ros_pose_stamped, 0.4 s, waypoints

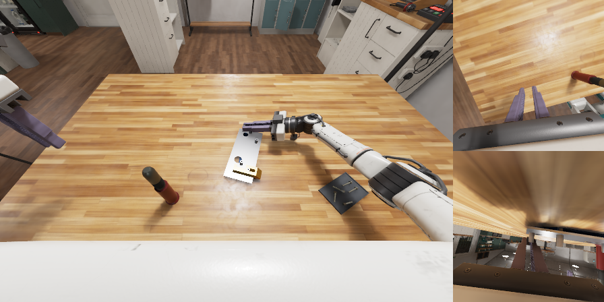R 617 -87 39, 28 90 -35, -96 29 -1, 11. L 380 442 232, 0 0 -100, -14 -99 0, 20. Base. Head 0 55. Camera 142 0 532, 57 0 -82, 0 -100 0
right_pose: {position: {x: 0.6172, y: -0.0871, z: 0.0394}, orientation: {x: -0.490, y: 0.658, z: 0.338, w: 0.462}}
right_gripper: {position: 0.0114}
left_pose: {position: {x: 0.3802, y: 0.4420, z: 0.2322}, orientation: {x: 0.997, y: -0.071, z: -0.001, w: 0.000}}
left_gripper: {position: 0.0203}
base: {forward: 0.0000, left: 0.0000, turn_left: 0.000}
head: {pan: 0.000, tilt: 0.960}

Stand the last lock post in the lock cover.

right_pose: {position: {x: 0.6152, y: -0.0851, z: 0.0334}, orientation: {x: -0.496, y: 0.659, z: 0.337, w: 0.454}}
right_gripper: {position: 0.0000}
left_pose: {position: {x: 0.3814, y: 0.4422, z: 0.2327}, orientation: {x: 0.997, y: -0.071, z: -0.001, w: 0.000}}
base: {forward: -0.0002, left: 0.0000, turn_left: 0.000}
